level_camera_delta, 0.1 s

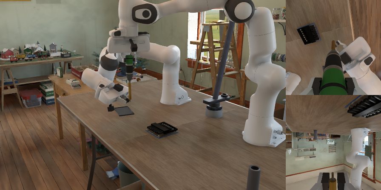R -92 443 1339, 80 39 -46, 50 0 87, 12. L -69 232 1326, -1 100 -1, -96 -1 -29, 35. Camera 635, -1 30 96, 100 2 0

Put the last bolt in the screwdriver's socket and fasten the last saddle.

R479492526509503505500 L507499504500500500465
